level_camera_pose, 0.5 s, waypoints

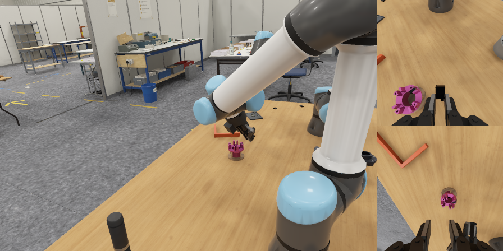R 219 354 1095, -36 90 -26, 78 13 -61, 30. L 198 447 926, 44 84 32, 52 5 -85, 13. Camera 586, -3 38 92, 100 8 0
R555588524464590474578513439030 L550612482544584532552505415013

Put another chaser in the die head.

R545584505445574461559501419030 L533597490569552550559500419008
